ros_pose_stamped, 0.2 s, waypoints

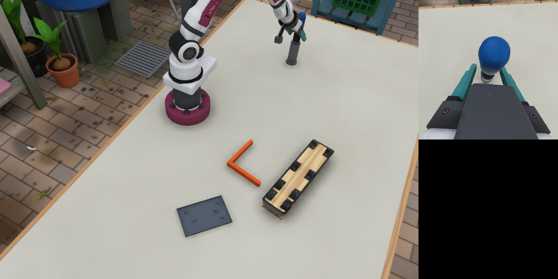R 239 462 896, 14 62 -77, 98 -21 0, 55. Camera 539 -804 1764, -31 55 -78, 87 49 1
pose: {position: {x: 0.2394, y: 0.4617, z: 0.8955}, orientation: {x: -0.733, y: -0.589, z: -0.264, w: 0.213}}
gripper: {position: 0.0552}

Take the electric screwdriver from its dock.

pose: {position: {x: 0.2419, y: 0.4654, z: 0.8955}, orientation: {x: -0.734, y: -0.590, z: -0.265, w: 0.208}}
